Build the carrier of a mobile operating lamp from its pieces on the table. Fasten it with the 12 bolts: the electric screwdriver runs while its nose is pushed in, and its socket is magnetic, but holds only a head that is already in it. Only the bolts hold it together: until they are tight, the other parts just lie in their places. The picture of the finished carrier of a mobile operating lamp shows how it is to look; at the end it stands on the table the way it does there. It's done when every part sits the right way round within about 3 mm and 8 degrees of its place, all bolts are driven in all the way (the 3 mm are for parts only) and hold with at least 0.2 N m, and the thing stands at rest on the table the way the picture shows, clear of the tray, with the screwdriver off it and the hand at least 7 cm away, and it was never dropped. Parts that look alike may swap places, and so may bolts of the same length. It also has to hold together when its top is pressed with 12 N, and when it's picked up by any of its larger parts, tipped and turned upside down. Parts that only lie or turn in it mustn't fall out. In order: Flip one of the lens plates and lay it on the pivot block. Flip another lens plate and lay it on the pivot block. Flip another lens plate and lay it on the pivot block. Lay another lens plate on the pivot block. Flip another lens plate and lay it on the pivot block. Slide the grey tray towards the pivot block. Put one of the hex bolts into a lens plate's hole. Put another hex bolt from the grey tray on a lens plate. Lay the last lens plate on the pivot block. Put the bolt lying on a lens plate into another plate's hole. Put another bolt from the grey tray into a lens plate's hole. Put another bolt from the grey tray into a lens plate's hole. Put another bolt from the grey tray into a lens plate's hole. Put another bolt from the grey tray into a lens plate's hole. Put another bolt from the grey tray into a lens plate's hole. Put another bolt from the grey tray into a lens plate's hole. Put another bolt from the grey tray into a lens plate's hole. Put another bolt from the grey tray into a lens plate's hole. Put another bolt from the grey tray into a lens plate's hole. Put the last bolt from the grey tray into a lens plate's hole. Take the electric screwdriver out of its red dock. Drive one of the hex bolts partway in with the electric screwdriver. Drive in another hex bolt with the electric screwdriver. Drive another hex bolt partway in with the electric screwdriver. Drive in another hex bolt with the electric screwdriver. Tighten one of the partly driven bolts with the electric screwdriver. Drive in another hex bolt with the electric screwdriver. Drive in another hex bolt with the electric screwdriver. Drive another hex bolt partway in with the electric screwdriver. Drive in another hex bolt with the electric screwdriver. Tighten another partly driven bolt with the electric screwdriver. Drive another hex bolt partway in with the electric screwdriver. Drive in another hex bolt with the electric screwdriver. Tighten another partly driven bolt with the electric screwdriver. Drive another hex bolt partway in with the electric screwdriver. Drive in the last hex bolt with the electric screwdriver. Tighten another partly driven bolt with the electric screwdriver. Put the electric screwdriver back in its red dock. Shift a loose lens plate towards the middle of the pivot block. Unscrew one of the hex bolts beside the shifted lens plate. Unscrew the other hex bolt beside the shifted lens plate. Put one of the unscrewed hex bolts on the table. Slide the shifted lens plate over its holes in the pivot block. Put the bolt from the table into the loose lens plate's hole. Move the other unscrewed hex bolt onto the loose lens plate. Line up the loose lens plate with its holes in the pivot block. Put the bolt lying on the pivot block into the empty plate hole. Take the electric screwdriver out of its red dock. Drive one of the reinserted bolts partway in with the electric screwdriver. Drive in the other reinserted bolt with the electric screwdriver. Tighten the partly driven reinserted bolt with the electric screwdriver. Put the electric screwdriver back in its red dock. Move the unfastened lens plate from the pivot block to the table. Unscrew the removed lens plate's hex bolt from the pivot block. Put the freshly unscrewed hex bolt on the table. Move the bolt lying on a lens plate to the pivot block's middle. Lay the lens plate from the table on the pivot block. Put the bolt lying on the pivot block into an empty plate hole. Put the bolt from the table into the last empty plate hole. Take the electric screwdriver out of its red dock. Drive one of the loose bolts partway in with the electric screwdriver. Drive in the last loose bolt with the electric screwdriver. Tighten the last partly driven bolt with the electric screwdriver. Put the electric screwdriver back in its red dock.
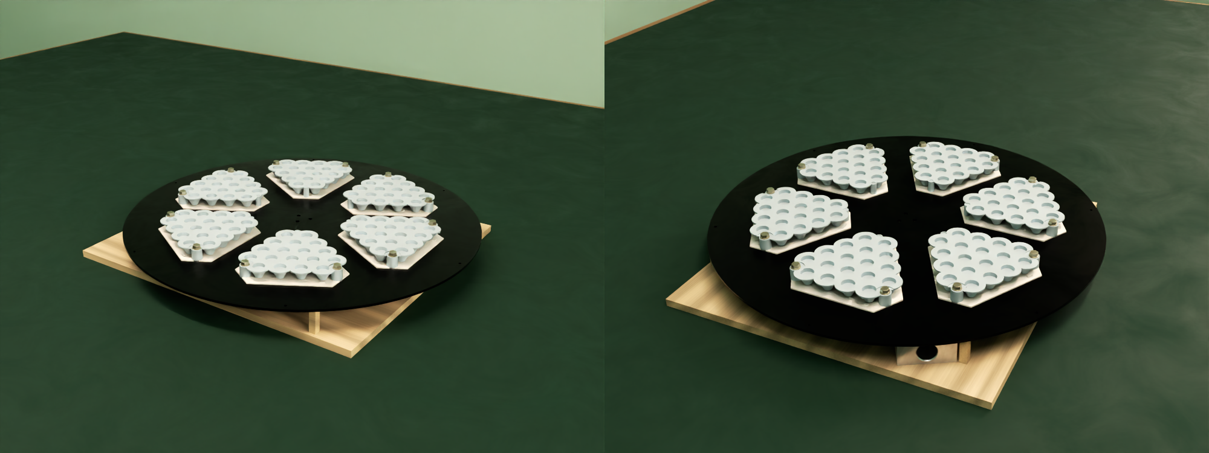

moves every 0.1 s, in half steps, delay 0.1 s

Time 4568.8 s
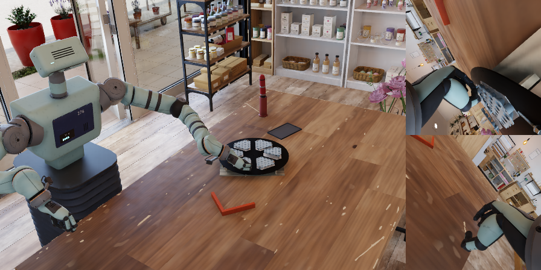C529 R377716500502600500588498453018t514518591i514560592m505536562e281670504 L533742614569548554447484583000t515464589i516454591m506463557e459700677

hold
hold
hold
hold
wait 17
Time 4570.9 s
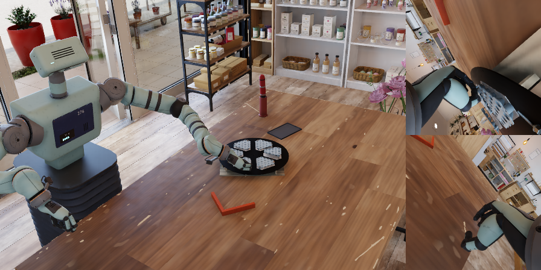C529 R377716500502600500588498453018t514518591i514560592m505536562e281670504 L533742614569548554447484583000t515464589i516454591m506463557e459700677

hold
hold
hold
hold
hold
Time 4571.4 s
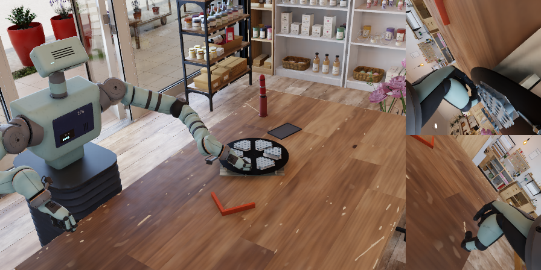C529 R377716500502600500588498453018t514518591i514560592m505536562e281670504 L533742614569548554447484583000t515464589i516454591m506463557e459700677

hold
L499498501500500497500
L499498501500498494500
L499498501499498490500
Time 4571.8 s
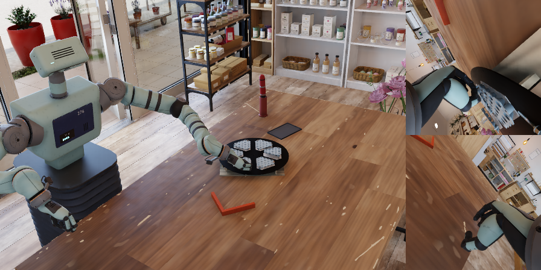C529 R377716500502600500588498453018t514518591i514560592m505536562e281670504 L533742614570547554446484583000t515464589i516454591m506463557e459701676

L499498501497500486500
L497498500496500484500
L497498500496498484500
L497498503497498486500
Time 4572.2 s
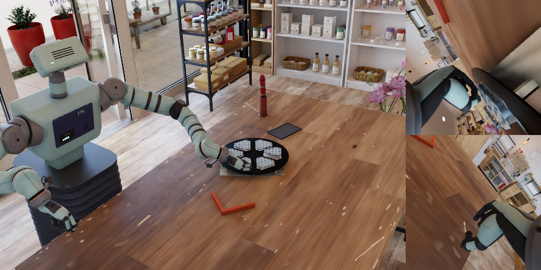C529 R377716500502600500588498453018t514518591i514560592m505536562e281670504 L533742614574540554444492583000t515464589i516454591m506463557e458703677

L497496503499500490500
L497496500500500494500
hold
hold
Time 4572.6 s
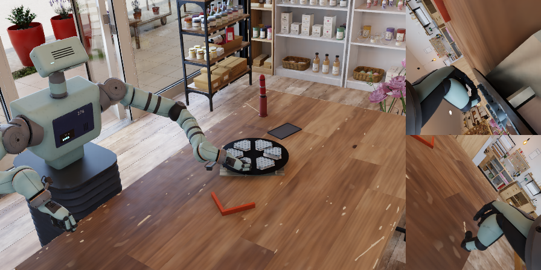C529 R376716500502600500588498453018t514518591i514560592m505536562e281670504 L532742614576536554443496582000t515464589i516455591m506463557e457705677

hold
hold
hold
hold
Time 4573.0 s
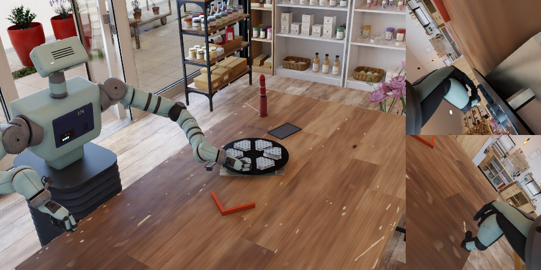C529 R377716500502600500588498453018t514518591i514560592m505536562e281670504 L532742614576536554443496582000t515464589i516455591m506463557e457705677

hold
hold
hold
hold
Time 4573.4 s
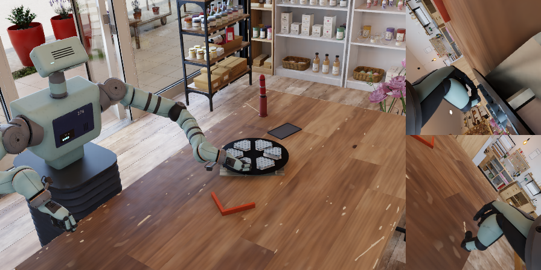C529 R377716500502600500588498453018t514518591i514560592m505536562e281670504 L532742614576536554443496582000t515464589i516455591m506463557e457705677

hold
hold
hold
hold
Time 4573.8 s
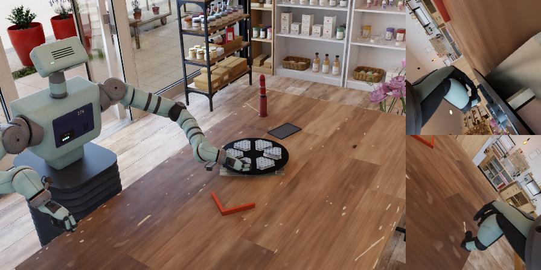C529 R376716500502600500588498453018t514518591i514560592m505536562e281670504 L532742614576536554443496582000t515464589i516455591m506463557e457705677

hold
hold
hold
hold
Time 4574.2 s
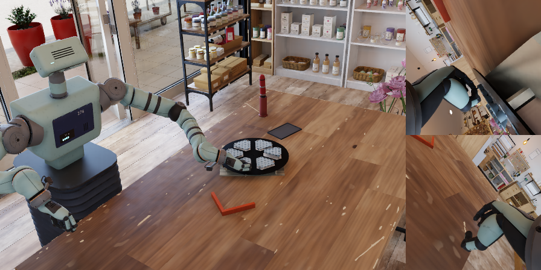C529 R376716500502600500588498453018t514518591i514560592m505536562e281670504 L532742614576536554443496582000t515464589i516455591m506463557e457705677

hold
hold
hold
hold
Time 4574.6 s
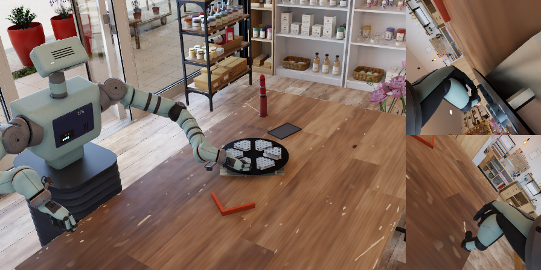C529 R377716500502600500588498453018t514518591i514560592m505536562e281670504 L532742614576536554443496582000t515464589i516455591m506463557e457705677

hold
hold
hold
hold
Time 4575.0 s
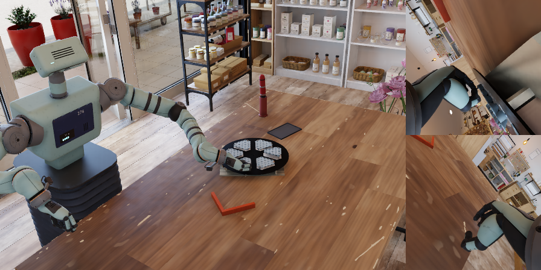C529 R376716500502600500588498453018t514518591i514560592m505536562e281670504 L532742614576536554443496582000t515464589i516455591m506463557e457705677

hold
hold
hold
hold
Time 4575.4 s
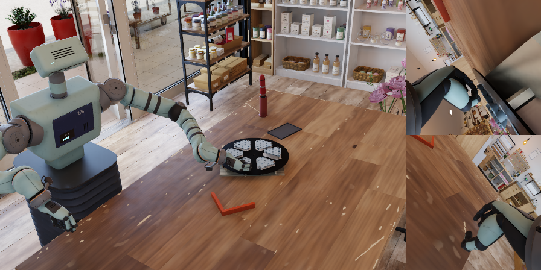C529 R376716500502600500588498453018t514518591i514560592m505536562e281670504 L532742614576536554443496582000t515464589i516455591m506463557e457705677

hold
hold
hold
hold
hold
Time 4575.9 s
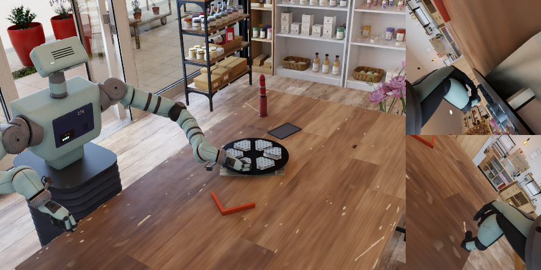C529 R377716500502600500588498453018t514518591i514560592m505536562e281670504 L532742614576536554443496582000t515464589i516455591m506463557e457705677

hold
hold
hold
hold
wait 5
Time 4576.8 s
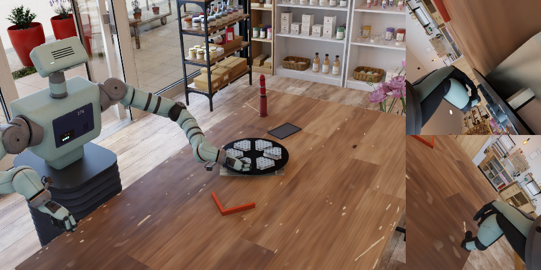C529 R376716500502600500588498453018t514518591i514560592m505536562e281670504 L532742614576536554443496582000t515464589i516455591m506463557e457705677

hold
hold
hold
hold
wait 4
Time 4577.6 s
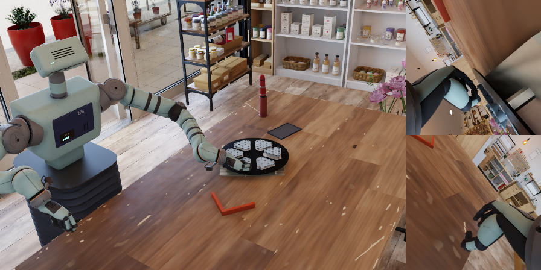C529 R377716500502600500588498453018t514518591i514560592m505536562e281670504 L532742614576536554443496582000t515464589i516455591m506463557e457705677

hold
hold
hold
L497498503
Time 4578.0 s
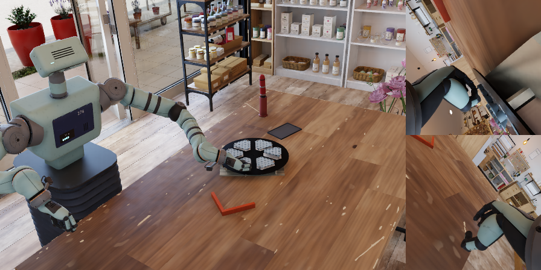C529 R376716500502600500588498453018t514518591i514560592m505536562e281670504 L532742614576536554443496582000t515464589i516455591m506463557e457705677

hold
L497498503
L497498503
L499498504
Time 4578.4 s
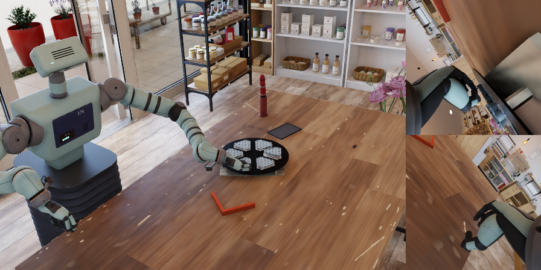C529 R376716500502600500588498453018t514518591i514560592m505536562e281670504 L532742614576536554443496582000t515464589i516455591m506463557e457705677

hold
L499496501
hold
hold
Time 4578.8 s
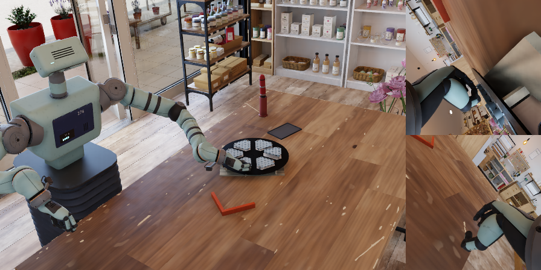C529 R377716500502600500588498453018t514518591i514560592m505536562e281670504 L532742614576536554443496582000t515464589i516455591m506463557e457705677

hold
hold
hold
hold
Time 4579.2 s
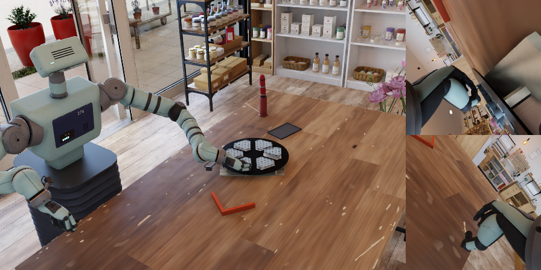C529 R377716500502600500588498453018t514518591i514560592m505536562e281670504 L532742614576536554443496582000t515464589i516455591m506463557e457705677

hold
hold
hold
hold
